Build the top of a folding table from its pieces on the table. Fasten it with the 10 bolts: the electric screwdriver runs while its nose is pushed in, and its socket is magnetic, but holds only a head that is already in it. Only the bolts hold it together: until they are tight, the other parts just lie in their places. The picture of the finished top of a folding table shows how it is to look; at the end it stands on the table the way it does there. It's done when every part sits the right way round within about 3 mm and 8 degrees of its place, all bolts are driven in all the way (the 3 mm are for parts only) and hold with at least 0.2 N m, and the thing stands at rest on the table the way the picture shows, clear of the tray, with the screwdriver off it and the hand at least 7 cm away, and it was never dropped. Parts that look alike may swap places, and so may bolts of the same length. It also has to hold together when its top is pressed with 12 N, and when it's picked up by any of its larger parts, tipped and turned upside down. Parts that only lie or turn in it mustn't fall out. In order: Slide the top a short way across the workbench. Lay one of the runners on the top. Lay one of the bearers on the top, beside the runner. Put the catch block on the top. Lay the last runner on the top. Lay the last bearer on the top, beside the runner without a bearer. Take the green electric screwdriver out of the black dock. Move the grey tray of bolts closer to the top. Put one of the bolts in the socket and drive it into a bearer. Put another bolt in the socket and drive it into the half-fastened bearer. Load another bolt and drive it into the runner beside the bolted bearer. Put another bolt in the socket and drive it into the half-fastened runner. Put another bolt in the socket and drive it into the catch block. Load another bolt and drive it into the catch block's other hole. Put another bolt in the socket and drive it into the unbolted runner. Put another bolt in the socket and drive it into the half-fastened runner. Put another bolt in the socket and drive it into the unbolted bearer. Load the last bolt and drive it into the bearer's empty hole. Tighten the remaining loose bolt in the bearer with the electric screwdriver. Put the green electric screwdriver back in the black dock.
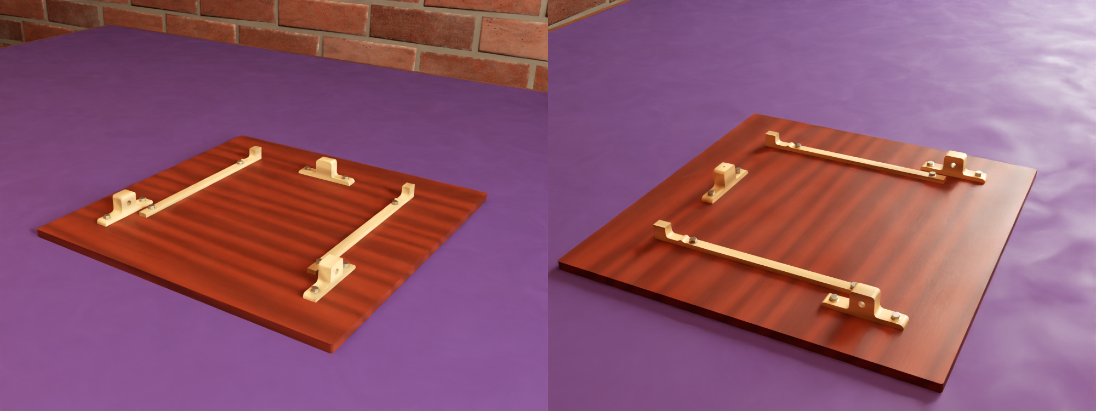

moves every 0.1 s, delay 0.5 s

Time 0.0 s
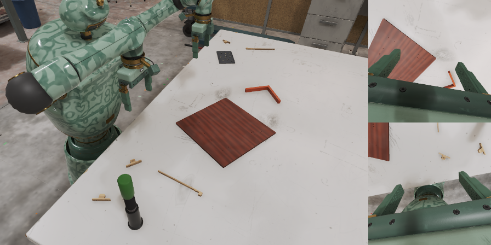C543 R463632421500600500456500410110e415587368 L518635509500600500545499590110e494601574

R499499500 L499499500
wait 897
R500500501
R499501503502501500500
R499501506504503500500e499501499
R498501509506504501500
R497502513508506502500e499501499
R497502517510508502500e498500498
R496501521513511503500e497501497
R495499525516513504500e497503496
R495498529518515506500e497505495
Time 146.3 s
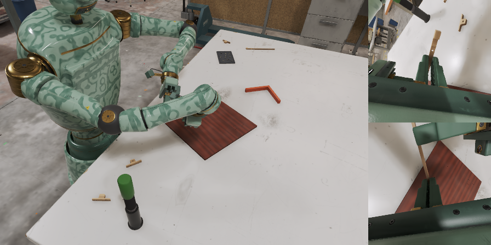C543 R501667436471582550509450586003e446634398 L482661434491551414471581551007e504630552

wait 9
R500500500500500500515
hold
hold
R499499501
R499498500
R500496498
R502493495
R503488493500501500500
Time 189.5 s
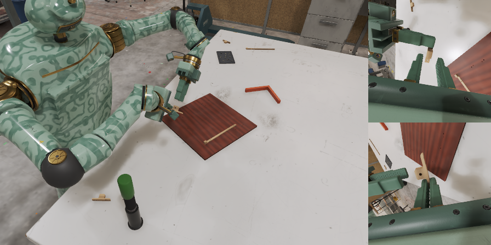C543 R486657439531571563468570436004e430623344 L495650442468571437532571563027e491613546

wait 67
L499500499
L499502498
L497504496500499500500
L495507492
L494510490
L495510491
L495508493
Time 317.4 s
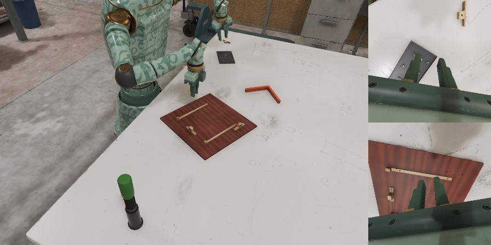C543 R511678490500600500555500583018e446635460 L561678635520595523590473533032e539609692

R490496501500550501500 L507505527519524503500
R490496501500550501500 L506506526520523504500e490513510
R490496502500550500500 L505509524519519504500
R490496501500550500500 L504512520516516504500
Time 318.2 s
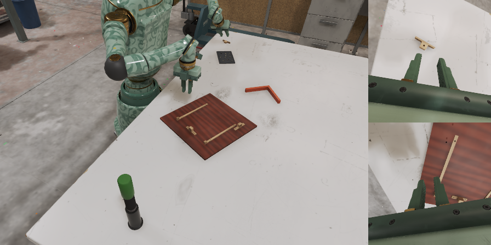C543 R503675491499600499587500451018e439624457 L567683658542578546585484450032e531617701

R492497501501542500500
R493498501500535500500 L499501500
R494498501500525501500
R496498501500515500500
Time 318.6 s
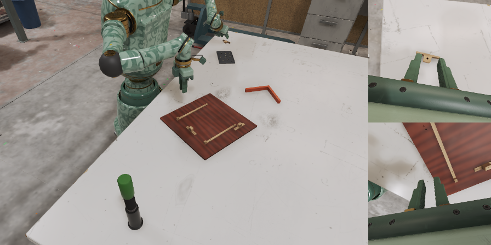C543 R499673491500600499531500405018e436619456 L569689665547572552575499434032e530620701

R498499500500507500500
R499500500500503500500
hold
hold
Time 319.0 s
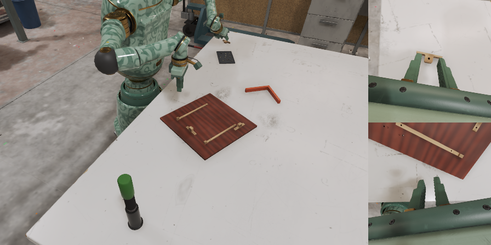C543 R495672492500600500469500405018e432617456 L569692665547571552574500433032e531621701

hold
hold
hold
hold
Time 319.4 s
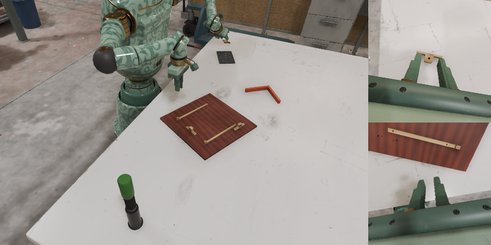C543 R494672492500600500455500411018e432616456 L569692665547571552575500433032e531621701

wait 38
L500500500
L500502501
L501504501
L502507502
L502510503500501499500
L502510503
L502509503
L501506502
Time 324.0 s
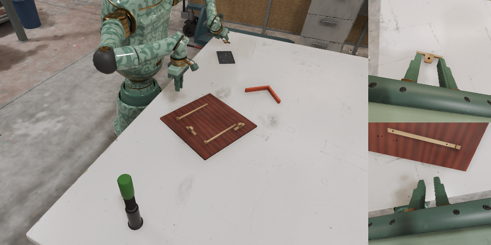C543 R494672492500600500455500410018e432616456 L569692665547571552575500433032e531621700

L500503501
hold
L500500500
L500500500500500500468
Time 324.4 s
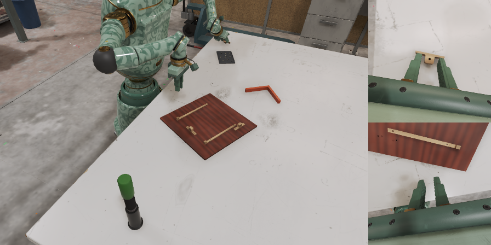C543 R494672492500600500455500410018e432616456 L570696666548571552574500433032e532622700

hold
hold
hold
hold
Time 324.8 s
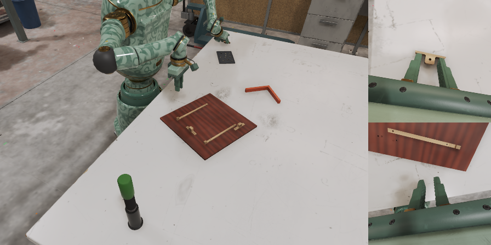C543 R494672492500600500455500410018e432616456 L571698667548571552574500433032e532622700

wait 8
L500498500
L499495500
L499490501
L499485499
L498482494498499499500
L497481486496498498500
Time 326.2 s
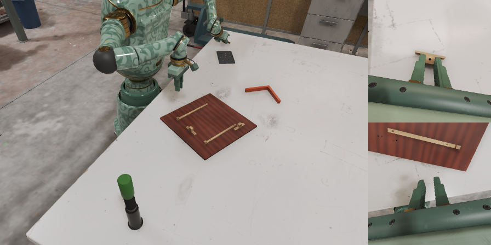C543 R494672492500600500455500410018e432616456 L571698667548571552574500433017e532622700

L494483476493497497500
L491486466489496495500
L489492458486495494500
L488497452485494494500
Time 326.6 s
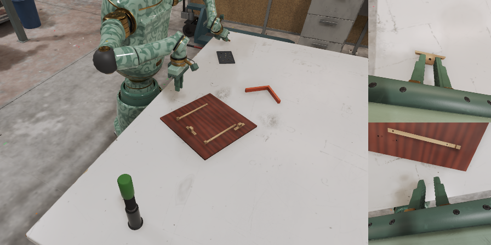C543 R494672492500600500455500410018e432616456 L571693666548571552574499433017e531621701

L487499448483493495500
L487499446482493495500
L485499446482493496500
L485499446482493496500
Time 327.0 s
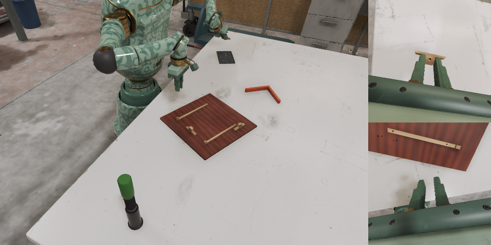C543 R494672492500600500455500410018e432616456 L568687655550574545577486437017e533620699

L485499446482493496500
L485499446482492497500
L485499447482492498500
L485499446482493499500
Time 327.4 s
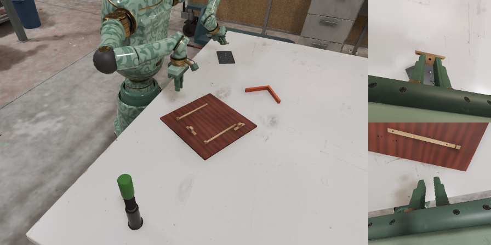C543 R494672492500600500455500410018e432616456 L562686633553579531580466451017e544619685

L485499447482493499500
L485498447482492500500
L485497446481492500500
L485497446481493501500
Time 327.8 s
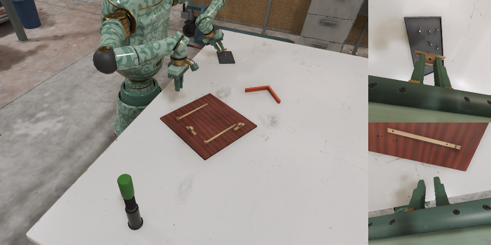C543 R494672492500600500455500410018e432616456 L556686610554582516582451472017e553619667

L484498446481493501500
L485498446482493502500
L485497446482493503500
L485497446482493503500
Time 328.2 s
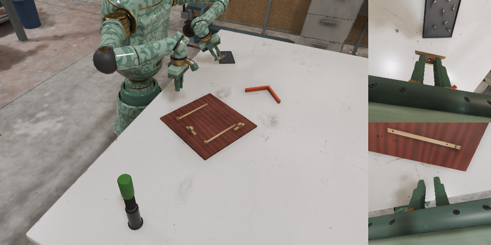C543 R494672492500600500455500410018e432616456 L550685587554584501584446495017e557620648

L486497446481493503500
L486497446481493505500
L486497446482493505500
L486497447482493505500
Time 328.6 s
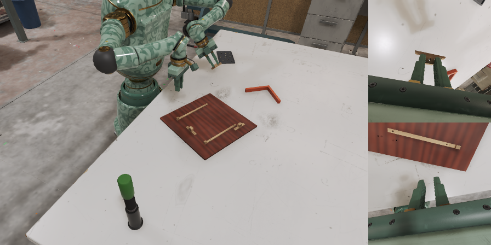C543 R494672492500600500455500410018e432616456 L543684564553583485584449518017e556623631

L485497447482493506500
L486496448482494507500
L487498449483495507500
L489501454484495506500
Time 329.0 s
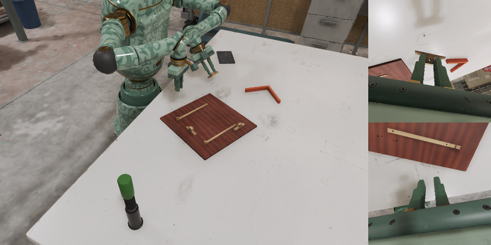C543 R494672492500600500455500410018e432616456 L537683541551581470584462540017e552629617

L490506462487496505500
L492510472490497504500
R500499501 L495513481493498503500
L498514490
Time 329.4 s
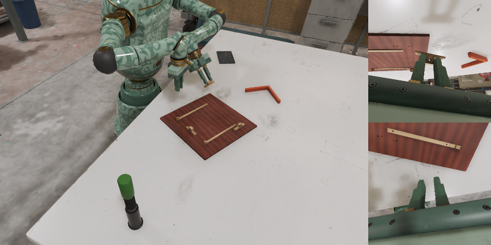C543 R494672492500600500455500410018e432616456 L530682519547576455581482555017e545635605

L500512496
L501507499
L501503501
L500501501499500500500
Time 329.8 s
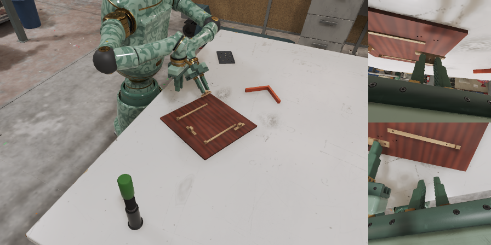C543 R494672492500600500455500410018e432616456 L526686504545571446578498562017e538642597

hold
hold
hold
hold
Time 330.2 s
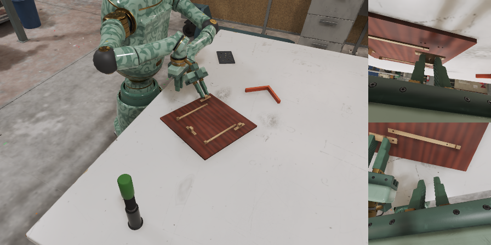C543 R494672492500600500455500410018e432616456 L526690502544571445578499562017e535645596

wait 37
L500500500
L500503500
L499506501
L499508501e499501499
L499509501
L499507500
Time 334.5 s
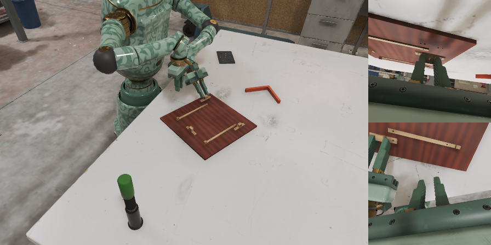C543 R494672492500600500455500410018e432616456 L526690502544570444578500562017e536645596

L500505500
L500503500
L500502500
hold
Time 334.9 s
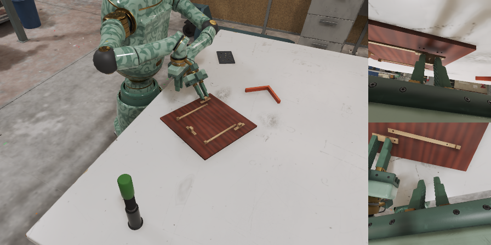C543 R494672492500600500455500410018e432616456 L526693502545570444578500562017e535646596

hold
hold
hold
hold
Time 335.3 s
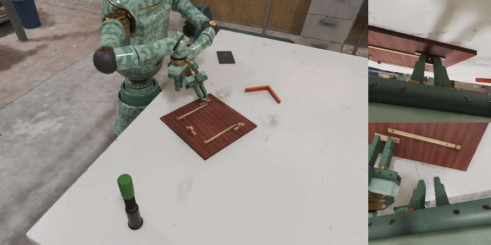C543 R494672492500600500455500410018e432616456 L526695502545570444578500562017e535647596

L499502501501500501515
L500501500501500500511
L500500500500500500500
L499496501499500500500
L499495502
L498491502
L496487504
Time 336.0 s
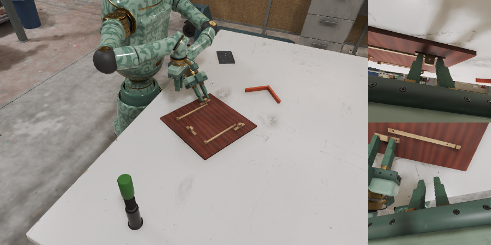C543 R494672492500600500455500410018e432616456 L526696502544571445578500562032e535647596

L495480506
L494475509e507489501
L493473509
L494474508
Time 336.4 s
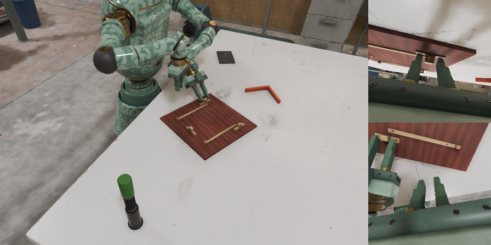C543 R494672492500600500455500410018e432616456 L526694502544570444578500562028e535647596

L495480506
L496486505
L498493503
L499497501
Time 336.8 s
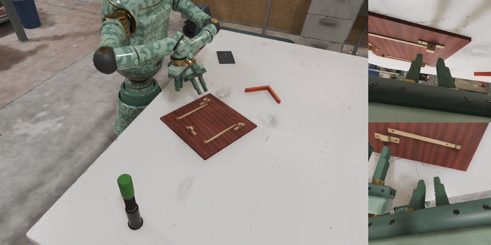C543 R494672492500600500455500410018e432616456 L523685505544570444578500562028e537644597

hold
hold
hold
hold
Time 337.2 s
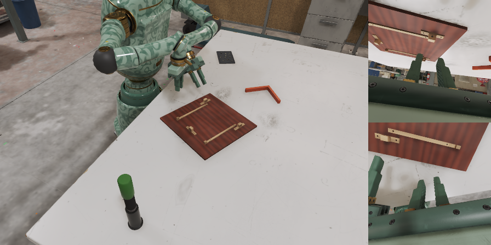C543 R494672492500600500455500410018e432616456 L521678508544570444578500562028e539641597

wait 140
R500499499500500500540 L500499501
R499497496500500500540 L501499505
R499494492500500500532 L503499511501499502500
R498489485 L506499520503498504500
R498485477 L509499529504497506500e514496520
R496480469 L512499538505496507500
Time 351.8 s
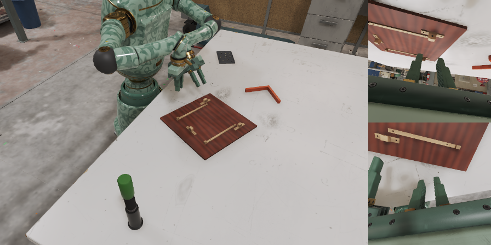C543 R494672492500600500455500410018e432616456 L521678508544570444578500562028e539641597

R495476462 L514498546506496509500
R495474458 L516498550506495510500
R496473457 L517499551507495510500
R495473456 L517498553508494510500
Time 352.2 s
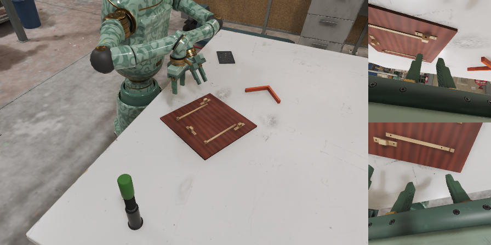C543 R494669487500600500455500410062e429615456 L523677514543573447577501564028e541641601

R495472456 L516497553508494510500
R496472456 L516498553508494510500
R497473456 L516498552508494509500
R496474457 L516497552508494509500
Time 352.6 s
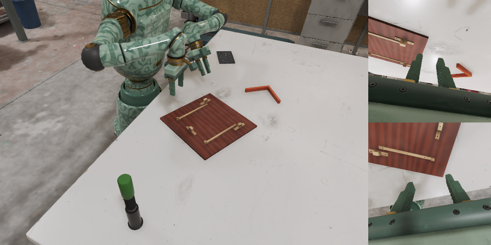C543 R492659470500600501455501410062e422613456 L529677533535582455572506569028e549639615

R494475457 L516497553508494509500
R492479458 L517496554508494509500
R490484460 L517496554509494509500
R489490463 L516496554509494509500
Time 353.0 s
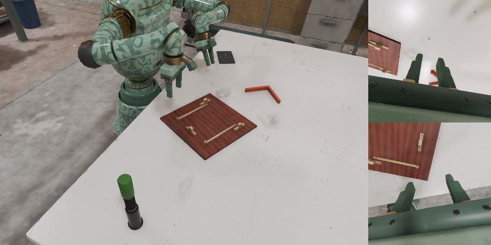C543 R490647451500600501456501410062e420610456 L536676555526591467566508575028e555635635

R487494467 L516496554509494508500
R488497473 L516497553509494508500
R490499479 L515497549509494507500
R493499486 L513497542508495506500
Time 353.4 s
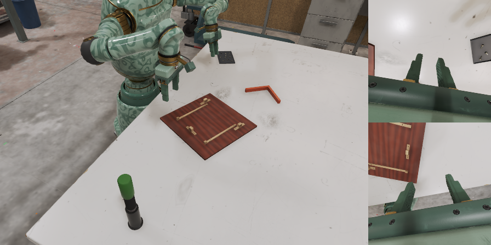C543 R488637433500600501456501410062e423607456 L543675578517596479558508581028e555629656

R496499492 L510498533506496505500
R498500496 L507498523504497504500
L504499514503498502500
L502500506
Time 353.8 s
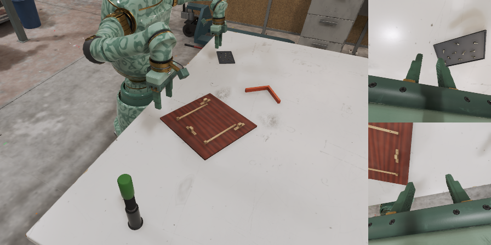C543 R482635420500600501456501410062e425606456 L550673600506599492550504587028e550624675

L500500502
hold
hold
hold
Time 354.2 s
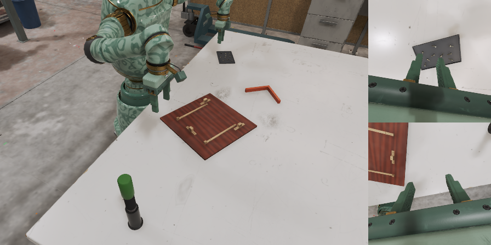C543 R481635417500600500456500410062e426606456 L554672612500600499545501589028e545621684

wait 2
B501496500
B502487500
B504475500
B507464500
B509454500
R500500499 B510446500
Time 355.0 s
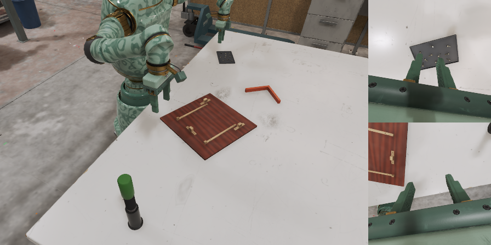C543 R481635417499600500455500410062e426606456 L554673613500600500545500589028e545621685

B510441499
B511437499
B512435500
B511437500
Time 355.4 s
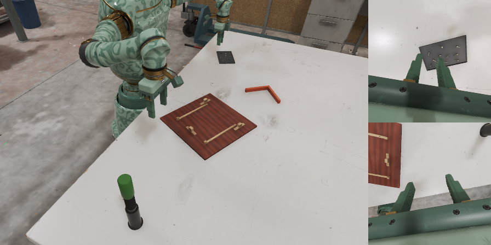C543 R478635408499600500455500410062e423606447 L551672604500600500545500589028e542621675

B510441499
B510447499
B509455500
B506465500
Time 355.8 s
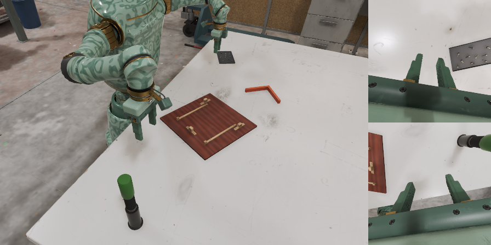C543 R471635383499600500455500411062e416606423 L545672580500600500545500589028e535621651

B504476500
B502489500
hold
hold
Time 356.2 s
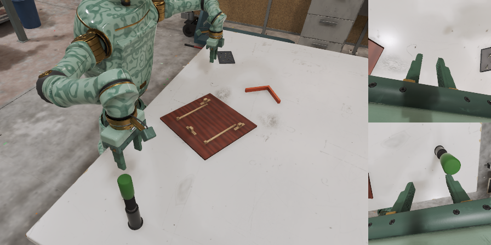C543 R464635358500600500455500411062e409606398 L537672555500600500545500589028e528621626

hold
hold
hold
hold
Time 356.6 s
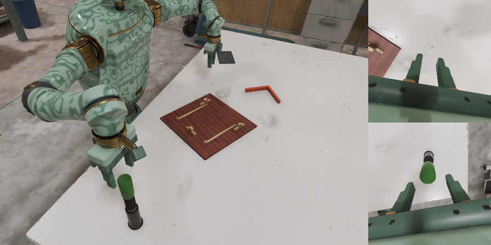C543 R461635348500600501455500411062e406606388 L534672544500600500545500589028e525621616

hold
hold
hold
hold
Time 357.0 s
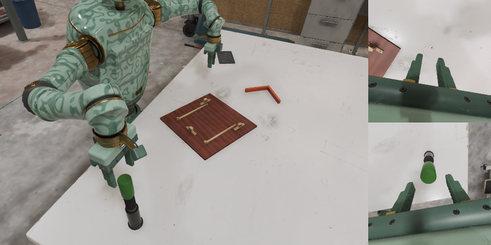C543 R461635348499600500455500411062e406606388 L535672544500600500545500589028e525621616

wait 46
R500501500
R500505500
R500512501
R500523501
R500531501
R500537501
